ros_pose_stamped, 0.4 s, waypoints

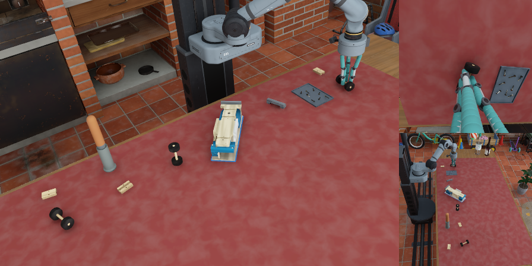R 507 341 28, 0 0 -100, 76 -65 0, 18. Base. Camera 1423 -749 906, -72 31 -63, 48 87 -13
pose: {position: {x: 0.5072, y: 0.3407, z: 0.0281}, orientation: {x: 0.909, y: 0.417, z: 0.001, w: 0.000}}
gripper: {position: 0.0178}
base: {forward: 0.0000, left: 0.0000, turn_left: 0.000}

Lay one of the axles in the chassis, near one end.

pose: {position: {x: 0.5034, y: 0.3168, z: 0.0284}, orientation: {x: 0.909, y: 0.417, z: 0.000, w: 0.001}}
